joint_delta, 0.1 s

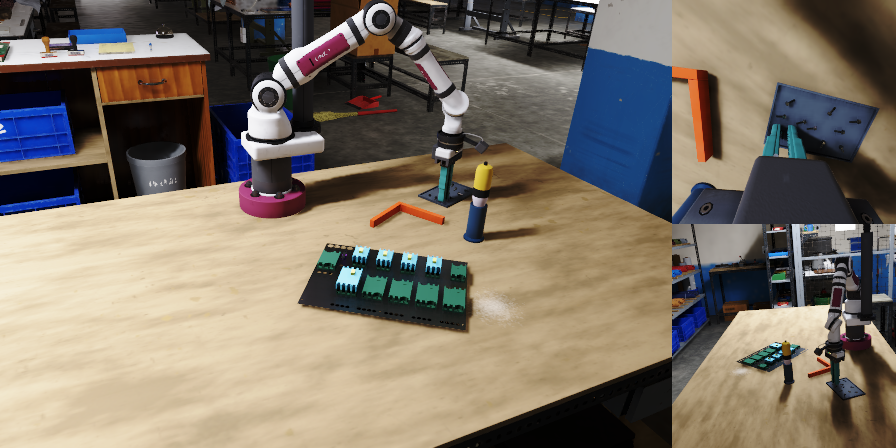R joints -70 50 91 -12 46 -152, 150 424 19, 0 0 -100, -50 87 0, 10. Camera 1222 -380 621, -80 37 -47, 41 91 2

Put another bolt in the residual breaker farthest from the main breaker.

R500502501501496501500
